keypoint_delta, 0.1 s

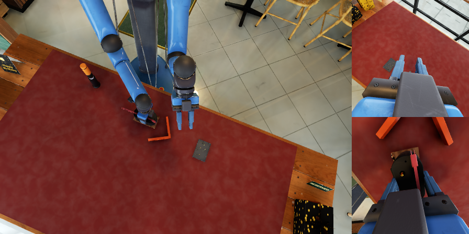R -92 1090 352, -1 100 0, -36 0 -93, 66. L 88 732 203, 8 67 -74, -99 0 -10, 33. Base. Camera 1154, 7 95 31, 100 -7 0

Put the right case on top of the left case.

R501501500506501517493501483 L501501499 B500500500
